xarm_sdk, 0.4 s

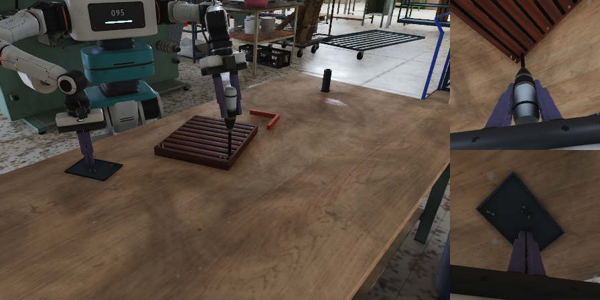R 494 -234 15, 0 0 -100, -16 -99 0, 2. L 718 159 183, 34 0 -94, 0 100 -1, 37. Base. Camera 1524 -322 559, -77 44 -47, 49 87 0
right.set_servo_cartesian([494.0, -234.3, 15.4, 179.9, -0.1, -9.4])
right.set_gripper_position(10)
left.set_servo_cartesian([718.5, 158.6, 183.0, -179.6, 19.8, -179.7])
left.set_gripper_position(246)
base.move(0.0, 0.0, 0.0)

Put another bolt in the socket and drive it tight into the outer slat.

right.set_servo_cartesian([492.6, -227.6, 33.1, 182.5, -0.1, -6.1])
right.set_gripper_position(0)
left.set_servo_cartesian([718.3, 158.4, 175.1, -179.8, 19.9, -179.8])
left.set_gripper_position(3)
